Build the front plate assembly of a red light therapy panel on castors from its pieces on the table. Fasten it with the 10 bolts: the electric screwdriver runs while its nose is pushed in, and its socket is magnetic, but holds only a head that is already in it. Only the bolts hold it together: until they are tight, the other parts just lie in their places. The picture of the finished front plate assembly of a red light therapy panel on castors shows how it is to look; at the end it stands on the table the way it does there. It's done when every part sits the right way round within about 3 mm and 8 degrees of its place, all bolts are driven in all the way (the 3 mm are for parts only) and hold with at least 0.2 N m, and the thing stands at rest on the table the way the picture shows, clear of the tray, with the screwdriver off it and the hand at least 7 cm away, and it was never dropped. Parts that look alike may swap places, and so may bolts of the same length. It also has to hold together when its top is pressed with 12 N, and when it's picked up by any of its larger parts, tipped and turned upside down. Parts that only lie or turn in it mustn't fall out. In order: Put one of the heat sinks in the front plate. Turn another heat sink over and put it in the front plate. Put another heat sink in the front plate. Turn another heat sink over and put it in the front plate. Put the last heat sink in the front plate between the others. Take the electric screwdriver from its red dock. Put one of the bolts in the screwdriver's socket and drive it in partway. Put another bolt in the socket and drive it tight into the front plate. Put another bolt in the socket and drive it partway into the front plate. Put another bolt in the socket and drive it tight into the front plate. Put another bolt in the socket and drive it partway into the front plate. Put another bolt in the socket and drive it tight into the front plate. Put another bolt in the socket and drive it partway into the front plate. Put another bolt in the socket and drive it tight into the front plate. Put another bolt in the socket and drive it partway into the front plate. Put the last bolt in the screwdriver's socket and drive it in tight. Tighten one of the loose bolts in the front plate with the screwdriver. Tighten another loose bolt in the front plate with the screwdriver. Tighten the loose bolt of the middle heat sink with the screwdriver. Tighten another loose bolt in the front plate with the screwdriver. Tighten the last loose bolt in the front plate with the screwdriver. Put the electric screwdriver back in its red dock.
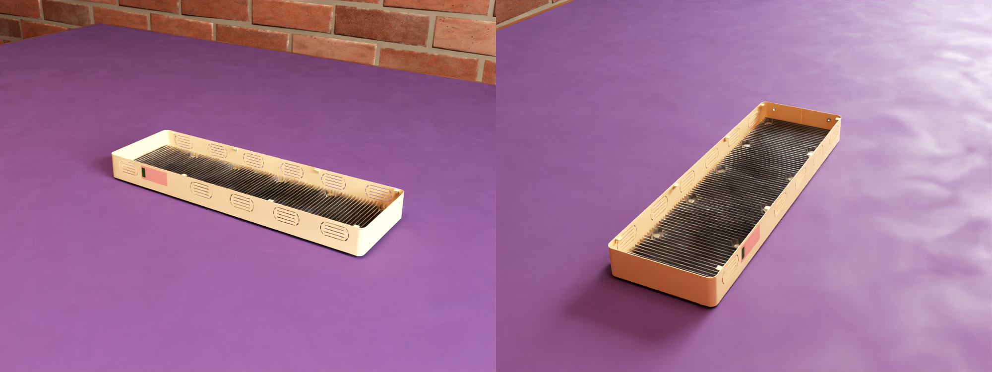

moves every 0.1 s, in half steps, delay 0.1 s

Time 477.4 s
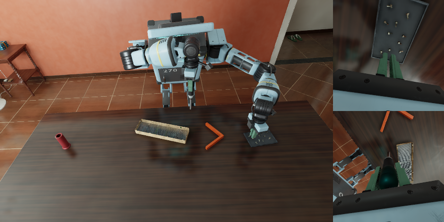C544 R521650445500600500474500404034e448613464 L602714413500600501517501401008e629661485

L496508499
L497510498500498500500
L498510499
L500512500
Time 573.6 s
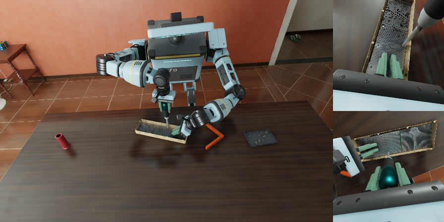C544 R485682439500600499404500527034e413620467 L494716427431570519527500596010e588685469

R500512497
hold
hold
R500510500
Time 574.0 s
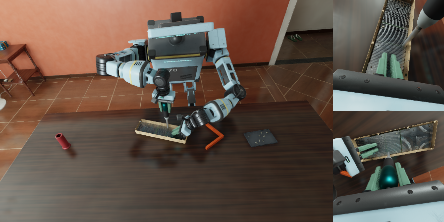C544 R485682439500600500404501527034e413620467 L494716427431570519527501596010e588685469

hold
hold
R498512499
hold
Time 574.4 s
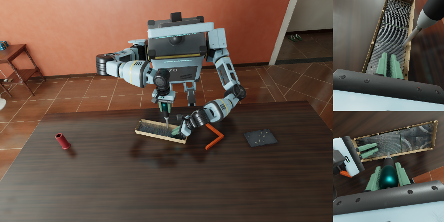C544 R485683439500600499404501527034e413620467 L494716427431570519527500596010e588685469

hold
hold
hold
hold
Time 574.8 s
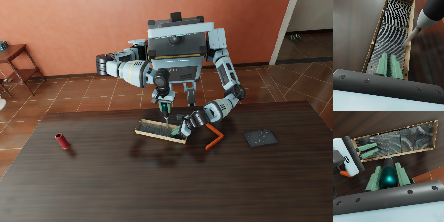C544 R485683439500600499404501527034e413621467 L494716427431570519527501596010e588685469

hold
R500512497
hold
hold
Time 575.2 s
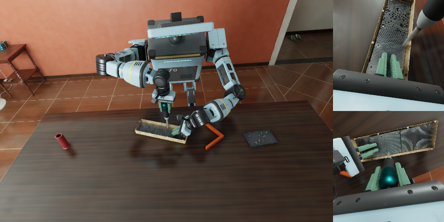C544 R485683439500600499404501527034e413621467 L494716427431570519527501596010e588685469

hold
hold
R500512500
hold
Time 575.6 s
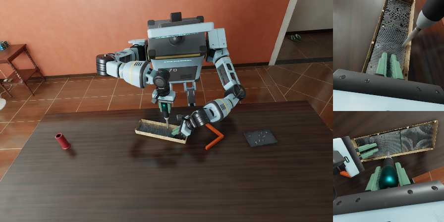C544 R485683439500600500404500527034e413621467 L494716427431570519527501596010e588685469

hold
hold
hold
hold
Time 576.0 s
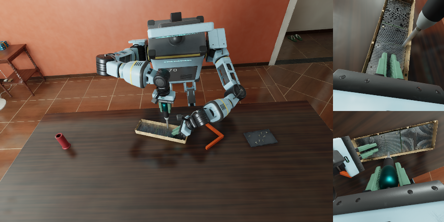C544 R485683439500600499404500527034e413621467 L494716427431570519527500596010e588685469

hold
hold
hold
Re491642471
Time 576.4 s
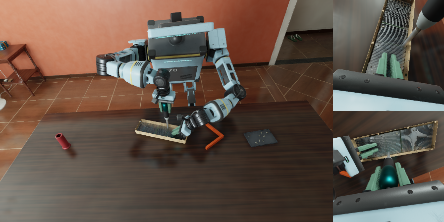C544 R485683439500600499404500527034e413621467 L494716427431570519527500596010e588685469

hold
hold
hold
hold
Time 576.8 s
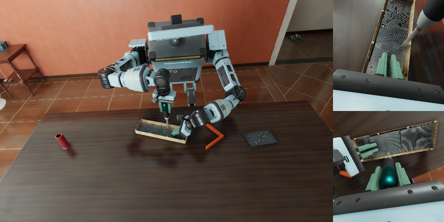C544 R485683439500600499404500527034e412638463 L494716427431570519527500596009e588687469

hold
R500506497
R500500497
R498494499
